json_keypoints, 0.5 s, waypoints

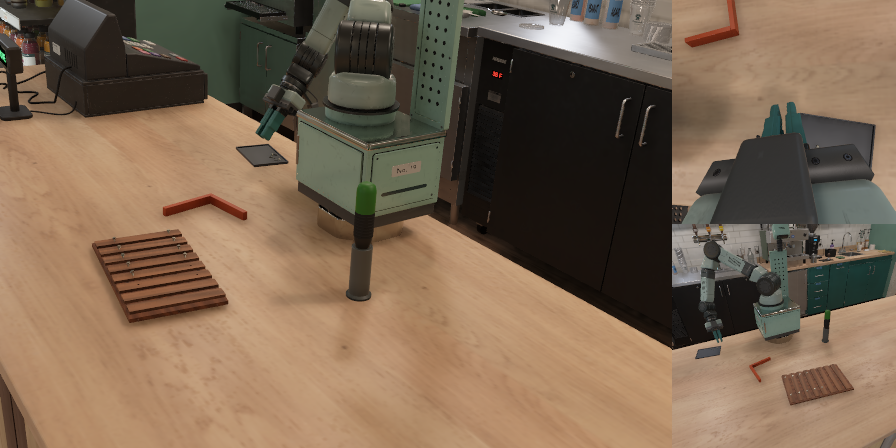R 22 -389 98, 64 9 -76, 14 -99 0, 10. Camera 1018 1282 736, -54 -73 -41, -82 57 6
{"arm": {"points": [-54.8, -400.4, 189.6, 19.7, -374.4, 97.8, 24.0, -404.3, 97.9]}}

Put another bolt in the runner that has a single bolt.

{"arm": {"points": [-130.5, -413.9, 144.0, -44.6, -409.6, 59.1, -48.2, -439.5, 59.3]}}
